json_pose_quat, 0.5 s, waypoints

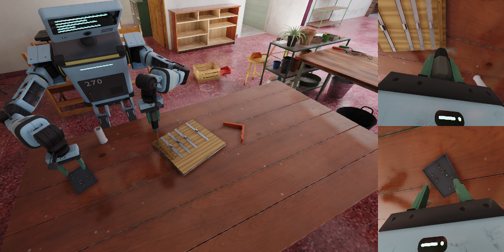R 609 -204 103, 0 0 -100, 5 -100 0, 60. L 533 198 191, 0 0 -100, 1 -100 0, 34. Base. Camera 1260 88 766, -70 29 -66, 40 91 -3
{"right": {"position": [0.609, -0.204, 0.103], "rotation": [0.001, -1.000, -0.027, 0.000], "gripper": 0.060}, "left": {"position": [0.533, 0.198, 0.191], "rotation": [0.001, -1.000, -0.005, -0.002], "gripper": 0.034}, "base": [0.000, 0.000, 0.000]}

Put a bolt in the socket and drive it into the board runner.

{"right": {"position": [0.595, -0.213, 0.088], "rotation": [0.002, -0.989, 0.147, -0.001], "gripper": 0.038}, "left": {"position": [0.533, 0.198, 0.186], "rotation": [0.001, -1.000, -0.005, -0.001], "gripper": 0.000}}
